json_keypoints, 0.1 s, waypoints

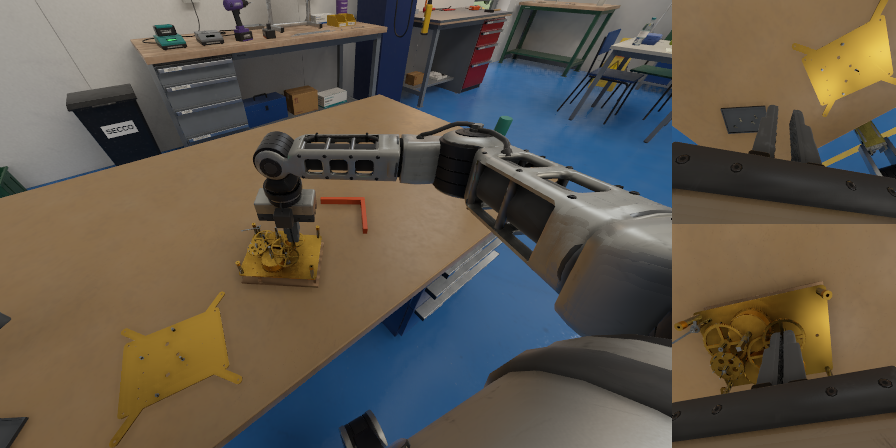R 501 -107 77, 6 -3 -100, -46 -89 0, 2. L 420 303 194, 0 0 -100, -63 -78 0, 15. Base. Head -25 45. Camera 114 -34 497, 64 -30 -71, -42 -91 0
{"right": {"points": [494.3, -102.9, 196.5, 506.3, -96.7, 76.7, 496.1, -116.5, 76.8]}, "left": {"points": [419.6, 302.8, 314.2, 408.6, 289.7, 194.1, 430.7, 317.0, 194.2]}, "base": [0.0, 0.0, 0.000], "head": [-0.431, 0.786]}

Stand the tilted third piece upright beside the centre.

{"right": {"points": [493.8, -104.5, 196.5, 509.3, -91.2, 76.9, 492.7, -123.4, 76.6]}, "left": {"points": [419.3, 304.3, 314.0, 408.9, 289.6, 194.1, 430.8, 317.1, 194.0]}, "base": [-0.4, 0.2, 0.000], "head": [-0.429, 0.785]}
